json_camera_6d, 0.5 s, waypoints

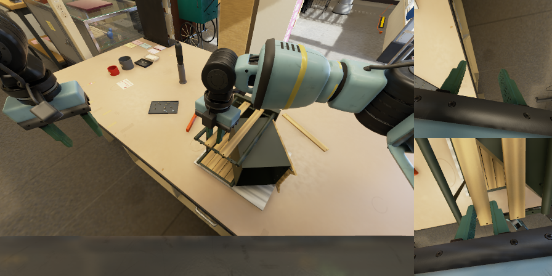R 23 -4 490, -3 64 77, 79 48 -37, 25. L -298 -5 383, 0 61 79, -87 39 -30, 56. Base. Head 0 52. Camera 568, 0 -62 -79
{"right": {"position": [0.023, -0.004, 0.490], "rotation": [0.609, -0.597, 0.522, 0.793, 0.481, -0.374], "gripper": 0.025}, "left": {"position": [-0.298, -0.005, 0.383], "rotation": [0.492, 0.687, -0.535, -0.871, 0.388, -0.303], "gripper": 0.056}, "base": [0.000, 0.000, 0.000], "head": [-0.001, 0.908]}

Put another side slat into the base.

{"right": {"position": [0.023, -0.004, 0.491], "rotation": [0.602, -0.597, 0.530, 0.798, 0.478, -0.368], "gripper": 0.040}, "left": {"position": [-0.298, -0.005, 0.383], "rotation": [0.492, 0.687, -0.535, -0.871, 0.388, -0.303], "gripper": 0.056}, "base": [0.000, 0.000, 0.000], "head": [-0.001, 0.908]}
